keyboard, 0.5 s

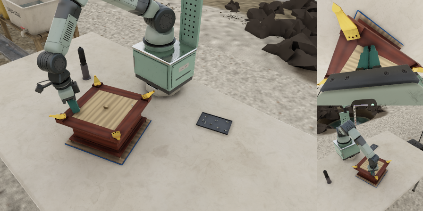R -337 669 778, 14 99 5, -37 0 93, 6. Camera 1583, 0 64 77, 100 0 0

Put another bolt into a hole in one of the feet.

> r1 s1 z15
